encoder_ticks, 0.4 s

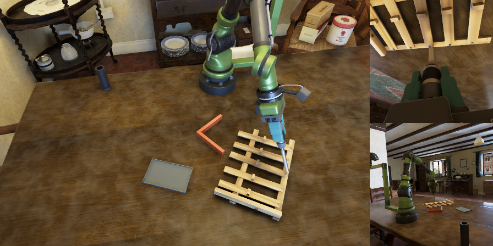R joints -29 15 -29 113 28 41 84, 447 78 915, 38 26 -89, -82 54 -19, 29. Camera 884 -242 1508, -66 6 -74, 14 99 -4
1721,2218,1720,3336,2365,2517,3008,29

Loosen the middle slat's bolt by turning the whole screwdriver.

1811,2234,1775,3313,2390,2631,2760,0
